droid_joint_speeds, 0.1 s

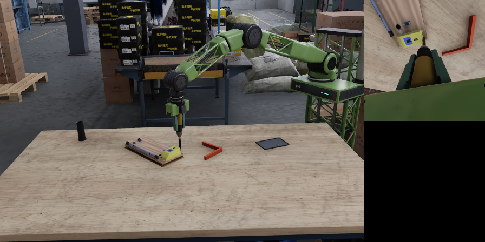R joints -1 66 49 2 65 -99, 1141 31 156, -2 2 -100, -98 -17 1, 34. Torso joints 698. Base. Camera 2016 1425 845, -50 -78 -37, -83 55 -3

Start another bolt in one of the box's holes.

[0.00, -0.03, 0.06, 0.00, -0.03, 0.00, 0.77, 0.000, 0.000, 0.000, 0.00]
